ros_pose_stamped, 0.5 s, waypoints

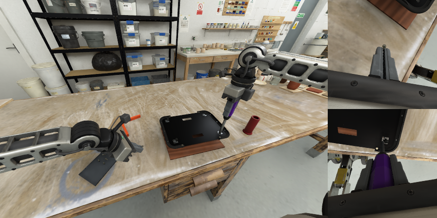R 378 -406 212, 0 1 -100, 26 -96 -1, 29. L 416 -32 98, 18 -59 -79, -95 -31 2, 2. Base. Head -20 35. Camera 122 -30 486, 77 -28 -57, -34 -94 0
right_pose: {position: {x: 0.3780, y: -0.4063, z: 0.2120}, orientation: {x: -0.991, y: -0.132, z: -0.002, w: 0.004}}
right_gripper: {position: 0.0286}
left_pose: {position: {x: 0.4162, y: -0.0320, z: 0.0976}, orientation: {x: 0.767, y: -0.554, z: 0.259, w: 0.197}}
left_gripper: {position: 0.0016}
base: {forward: 0.0000, left: 0.0000, turn_left: 0.000}
head: {pan: -0.351, tilt: 0.612}

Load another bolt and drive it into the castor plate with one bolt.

right_pose: {position: {x: 0.3779, y: -0.4070, z: 0.2085}, orientation: {x: -0.991, y: -0.132, z: -0.001, w: 0.003}}
right_gripper: {position: 0.0002}
left_pose: {position: {x: 0.4145, y: -0.0382, z: 0.0995}, orientation: {x: 0.747, y: -0.573, z: 0.266, w: 0.204}}
left_gripper: {position: 0.0000}
base: {forward: 0.0000, left: -0.0001, turn_left: 0.000}
head: {pan: -0.349, tilt: 0.612}
